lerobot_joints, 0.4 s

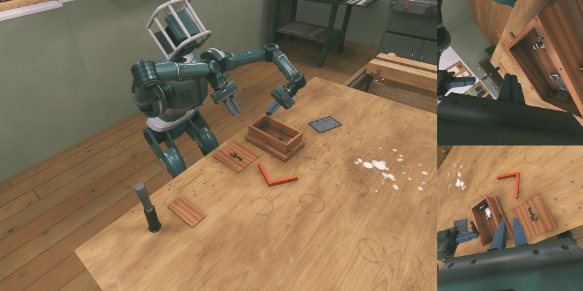R joints 137 20 -104 123 -87 69 124, 387 -5 235, 56 11 -82, -26 -92 -30, 15. L joints 98 63 -102 96 -28 69 -37, 435 180 155, -16 -84 -52, 75 24 -62, 3. Torso joints 257. Base. Camera 1054 -771 905, -55 53 -65, 72 69 -5
{"right_j1.pos": 137.0, "right_j2.pos": 20.1, "right_j3.pos": -104.4, "right_j4.pos": 123.0, "right_j5.pos": -86.6, "right_j6.pos": 69.1, "right_j7.pos": 123.7, "right_grip.pos": 14, "left_j1.pos": 98.2, "left_j2.pos": 63.3, "left_j3.pos": -102.4, "left_j4.pos": 96.3, "left_j5.pos": -28.3, "left_j6.pos": 68.9, "left_j7.pos": -37.0, "left_grip.pos": 2, "t1.pos": 257.4, "forward.pos": 0.0, "left.pos": 0.0, "turn_left.pos": 0.0}

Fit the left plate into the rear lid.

{"right_j1.pos": 136.1, "right_j2.pos": 8.7, "right_j3.pos": -105.4, "right_j4.pos": 117.2, "right_j5.pos": -94.6, "right_j6.pos": 66.4, "right_j7.pos": 128.3, "right_grip.pos": 14, "left_j1.pos": 93.6, "left_j2.pos": 58.2, "left_j3.pos": -100.7, "left_j4.pos": 100.0, "left_j5.pos": -17.1, "left_j6.pos": 57.4, "left_j7.pos": -35.4, "left_grip.pos": 0, "t1.pos": 258.9, "forward.pos": 0.0, "left.pos": 0.0, "turn_left.pos": 0.0}
